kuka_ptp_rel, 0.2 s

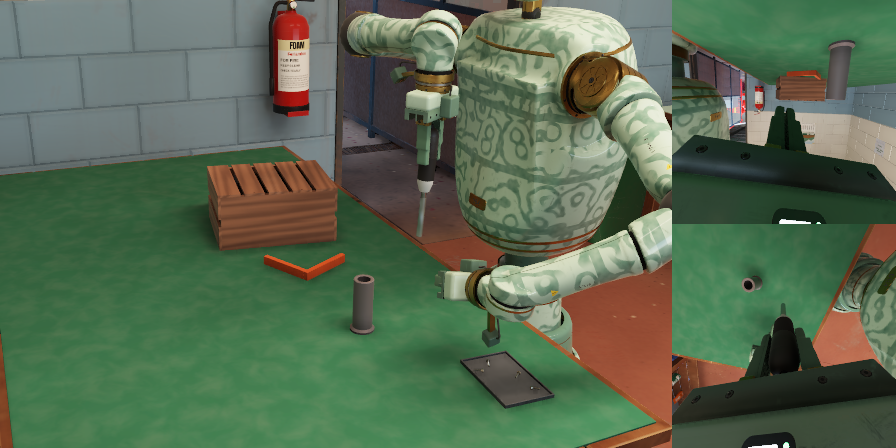R joints 107 -10 -83 84 139 -118 15, 363 130 342, 0 0 -100, -87 -50 0, 31. L joints 32 67 -59 98 164 -65 78, 367 215 129, -1 -95 -33, 98 -7 17, 2. Torso joints 341. Base. Camera 1081 1272 741, -39 -84 -37, -91 42 2

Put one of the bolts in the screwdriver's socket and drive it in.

R: PTP_REL {A1 -0.23, A2 0.02, A3 -0.07, A4 0.06, A5 -0.22, A6 0.10, A7 -0.04}
R: GRIP(0.2)
L: PTP_REL {A1 -11.90, A2 -8.43, A3 15.85, A4 -1.74, A5 -0.67, A6 -6.38, A7 8.71}
L: GRIP(3.9)
SET_torso({t1 1.4})
